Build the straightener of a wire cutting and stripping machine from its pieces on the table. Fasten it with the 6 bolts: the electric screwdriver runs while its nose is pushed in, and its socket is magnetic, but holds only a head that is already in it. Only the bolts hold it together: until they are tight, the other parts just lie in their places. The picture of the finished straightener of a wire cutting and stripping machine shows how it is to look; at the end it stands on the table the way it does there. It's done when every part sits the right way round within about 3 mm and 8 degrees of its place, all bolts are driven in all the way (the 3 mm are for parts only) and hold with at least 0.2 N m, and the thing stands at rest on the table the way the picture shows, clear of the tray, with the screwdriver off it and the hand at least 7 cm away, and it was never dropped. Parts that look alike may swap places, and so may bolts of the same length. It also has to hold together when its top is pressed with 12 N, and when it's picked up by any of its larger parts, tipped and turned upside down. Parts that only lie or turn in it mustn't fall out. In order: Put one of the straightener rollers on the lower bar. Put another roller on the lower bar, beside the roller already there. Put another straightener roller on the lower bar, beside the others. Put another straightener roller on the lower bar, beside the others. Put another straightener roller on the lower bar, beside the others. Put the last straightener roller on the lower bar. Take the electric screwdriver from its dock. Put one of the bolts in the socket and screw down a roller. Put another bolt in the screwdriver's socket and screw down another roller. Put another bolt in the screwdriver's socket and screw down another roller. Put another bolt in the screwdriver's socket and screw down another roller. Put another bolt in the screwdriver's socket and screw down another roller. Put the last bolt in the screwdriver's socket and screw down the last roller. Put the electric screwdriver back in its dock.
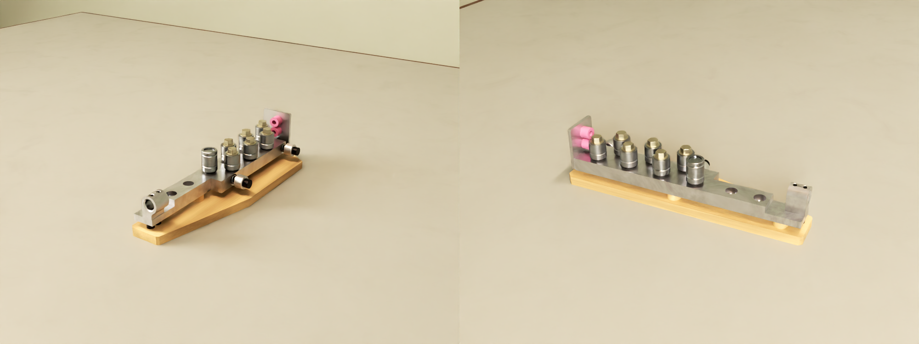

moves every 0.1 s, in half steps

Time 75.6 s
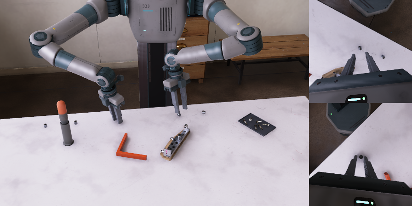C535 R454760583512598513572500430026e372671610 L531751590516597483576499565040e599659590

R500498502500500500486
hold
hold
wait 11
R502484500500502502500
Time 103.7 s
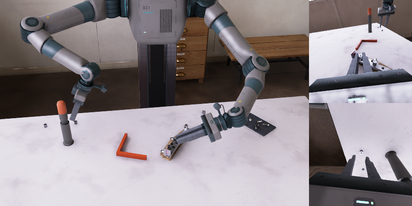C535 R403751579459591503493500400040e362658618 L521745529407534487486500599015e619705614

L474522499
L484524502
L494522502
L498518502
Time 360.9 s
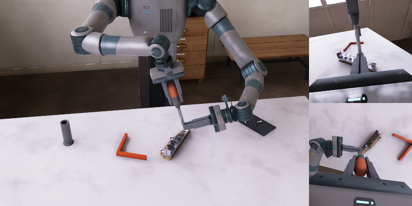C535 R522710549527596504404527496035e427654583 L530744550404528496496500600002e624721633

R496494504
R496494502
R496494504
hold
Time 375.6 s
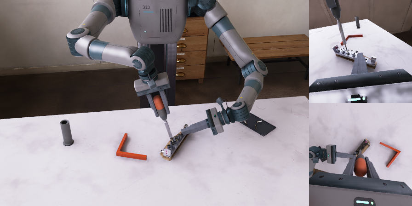C535 R508714533528596505404528496035e422657584 L529752550408539496496501600000e624719632

R508496502500500512500
R516496502499500518500
R522496503499500522500
R528496503497500526500
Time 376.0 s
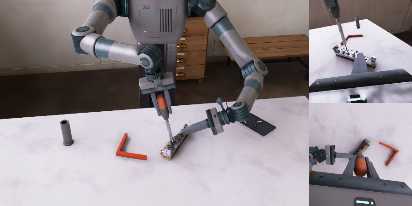C535 R510713533520598505402520496035e428654583 L529752550408539496496501600000e624719632

R532496503497500528500
R536498503497500528500
R534500503499500526500
R528502503499500522500
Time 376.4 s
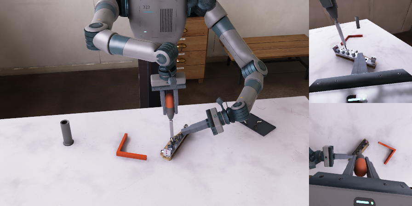C535 R516713533506600504400506496035e441650582 L529752550408539496496501600000e624719632

R518502503500500516500
R510502504
R504502504500500506500
R500502502
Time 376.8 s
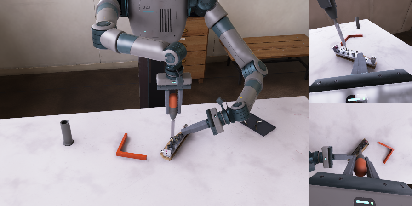C535 R518713534501600504400501496035e448648582 L529752550408539496496501600000e624719632

R498502502
hold
R496502502500500500500
hold
hold
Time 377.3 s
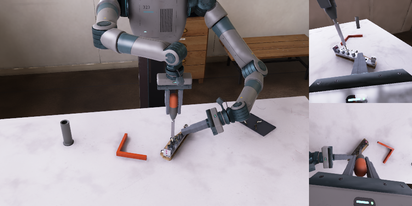C535 R518713534500600504400501496035e448648582 L529752550408539496496501600000e624719632

R498502502
R496498502
R492490502500500496500
R480486501500500486500
R460486499501500470500
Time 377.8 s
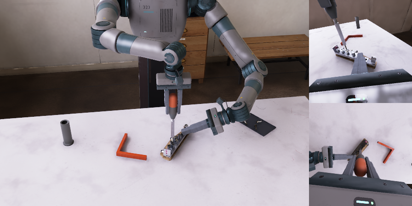C535 R518712534502600504400502496035e446648582 L529752550408539496496501600000e624719632

R444488498501500458500
R440494498501500456500
R450498501501500464500
R470496501
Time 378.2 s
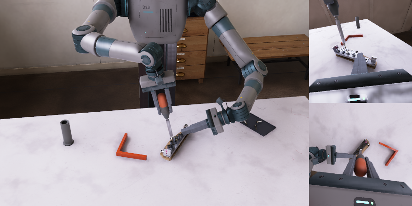C535 R509711533523597504403523496035e426653583 L529752550408539496496501600000e624719632

hold
R494496502500500496500
hold
hold
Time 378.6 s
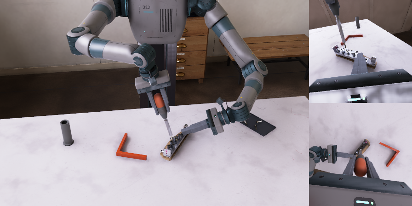C535 R508711533527596504404527496035e423655583 L529752550408539496496501600000e624719632

hold
hold
hold
hold
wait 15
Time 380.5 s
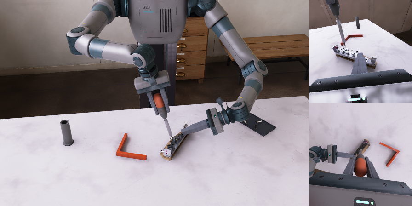C535 R508711533527596504404528496035e422655583 L529752550408539496496501600000e624719632

hold
hold
hold
hold
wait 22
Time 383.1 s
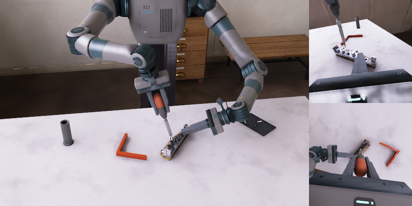C535 R508711533527596504404528496035e422655583 L529752550408539496496501600000e624719632

hold
hold
hold
hold
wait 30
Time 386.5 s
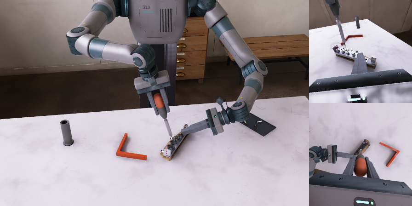C535 R508711533527596504404528496035e422655583 L529752550408539496496501600000e624719632

hold
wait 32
R496500502
R496504502
R496508502
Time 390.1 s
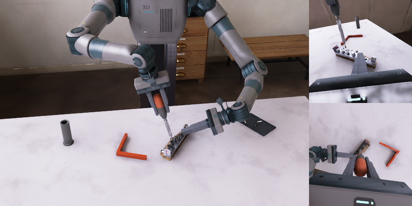C535 R508712533527596504404528496035e422655583 L529752550408539496496501600000e624719632

R496508502
R496506500
R498504500
R498504500
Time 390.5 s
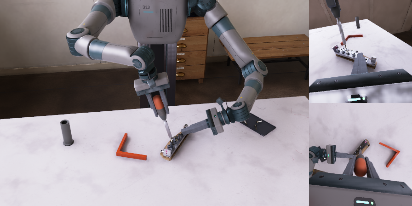C535 R507713533527596504404528496035e422656584 L529752550408539496496501600000e624719632

R498502502
R496500502
hold
R498498502500500502500
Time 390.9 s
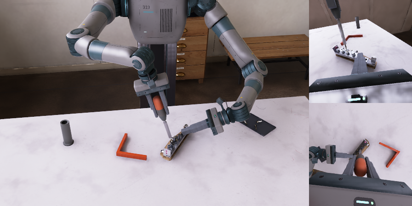C535 R507714533527596504404528496035e422657584 L529752550408539496496501600000e624719632

R500496502500500504500
R506494502500500510500
R514492502500500514500
R522492503499500520500
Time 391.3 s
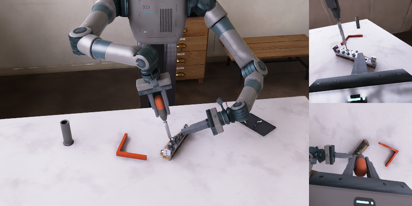C535 R508714533522597504403523496035e425655583 L529752550408539496496501600000e624719632

R528494503499500522500
R534492503499500526500
R536494505499500526500
R536494505497500526500
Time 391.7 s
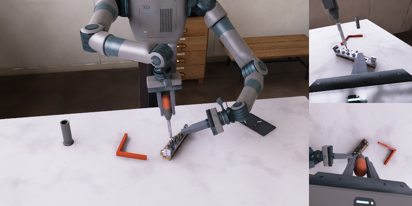C535 R514713533509599505401509496035e437651582 L529752550408539496496501600000e624719632

R532494505497500522500
R524496505498500516500
R514496504
hold
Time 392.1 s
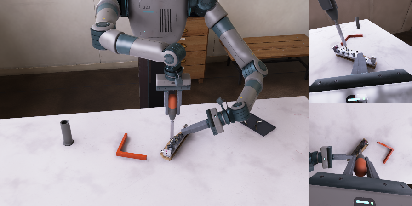C535 R518713534501600504400501496035e447649582 L529752550408539496496501600000e624719632

R502496502
hold
hold
hold
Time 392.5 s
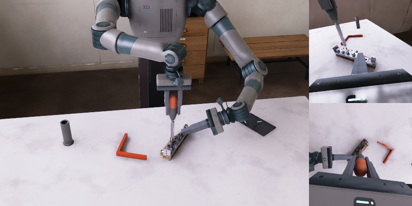C535 R518713534500600503400501496035e448649582 L529752550408539496496501600000e624719632

hold
hold
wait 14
R498498502
R498502502
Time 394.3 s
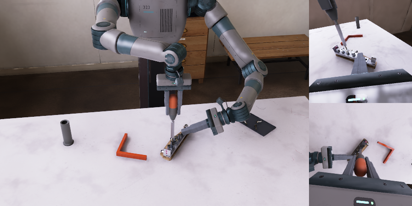C535 R518713534500600503400501496035e448649582 L529752550408539496496501600000e624719632

R498506502
R498508502
R498510502
R498510502
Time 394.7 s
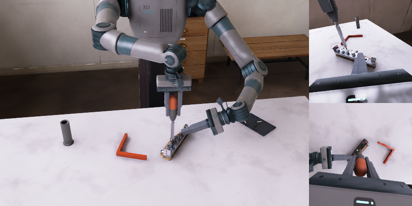C535 R518715534500600503400501496035e448649582 L529752550408539496496501600000e624719632

R498508502
R498506502
R498504502
hold
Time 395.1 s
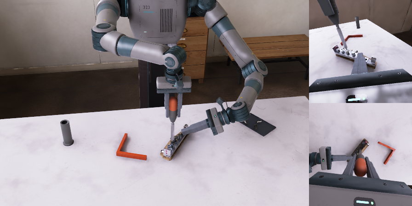C535 R518717534500600503400501496035e448650582 L529752550408539496496501600000e624719632

R498500502
R498500502
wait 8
R496498502
hold
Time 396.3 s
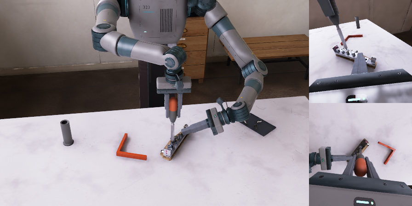C535 R518717534500600503400501496035e448651582 L529752550408539496496501600000e624719632

R496498500
hold
R498498500
R502498500
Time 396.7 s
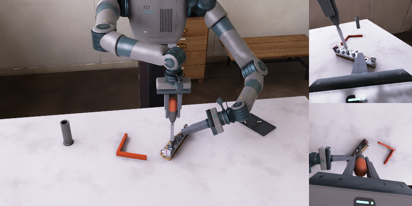C535 R518717534500600504400501496035e448651582 L529752550408539496496501600000e624719632

R502496502
R502498504
R500498506500500500500
R498498506
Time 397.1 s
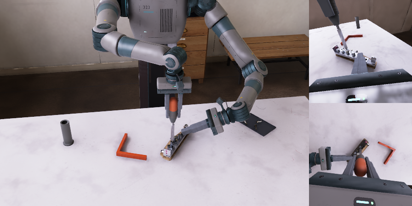C535 R518717534500600503400500496035e448651582 L529752550408539496496501600000e624719632

R496498506
R494498504
R492498502
R494500498
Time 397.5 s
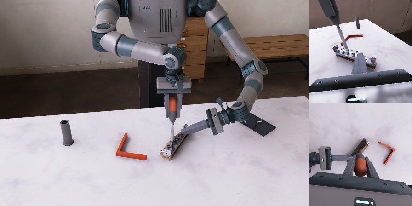C535 R518717534500600503400500496035e448651582 L529752550408539496496501600000e624719632

R496500496
R498498496
R502498498
R502498500
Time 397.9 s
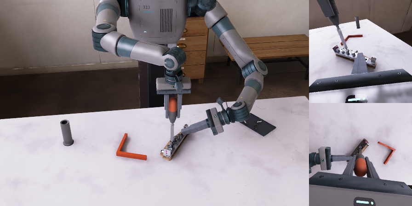C535 R518717533500600504400501496035e448651582 L529752550408539496496501600000e624719632

R500498504
hold
hold
hold
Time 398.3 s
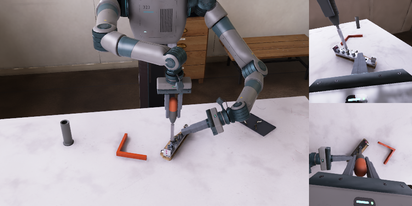C535 R518717533500600504400500496035e448651582 L529752550408539496496501600000e624719632

hold
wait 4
R498500504
R498504504
R498506502
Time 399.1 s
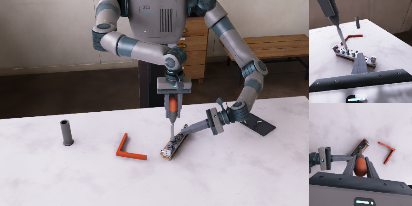C535 R518717534500600503400500496035e448651582 L529752550408539496496501600000e624719632

R498508502
hold
hold
R498506502
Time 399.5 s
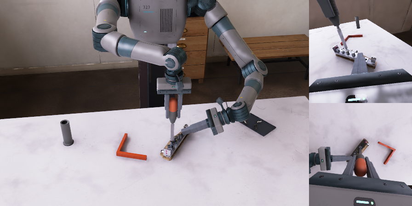C535 R518718534500600504400500496035e448651582 L529752550408539496496501600000e624719632

R498508502
hold
hold
hold
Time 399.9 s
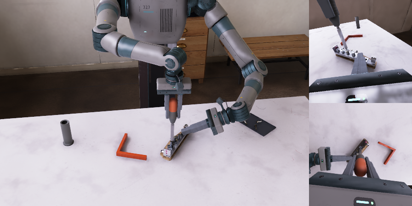C535 R518718534500600504400500496035e448651582 L529752550408539496496501600000e624719632

R498508502
hold
hold
hold
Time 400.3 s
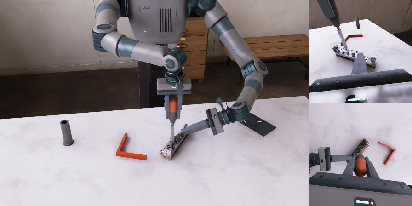C535 R518718534500600504400500496035e448651582 L529752550408539496496501600000e624719632

hold
hold
hold
hold
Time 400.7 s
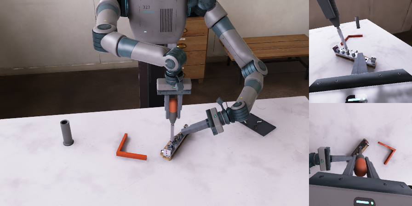C535 R518718534500600504400500496035e448651582 L529752550408539496496501600000e624719632

hold
hold
hold
hold
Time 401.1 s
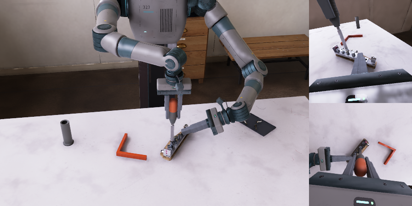C535 R518718534500600504400500496035e448651582 L529752550408539496496501600000e624719632

hold
R498506502
R498508502
hold
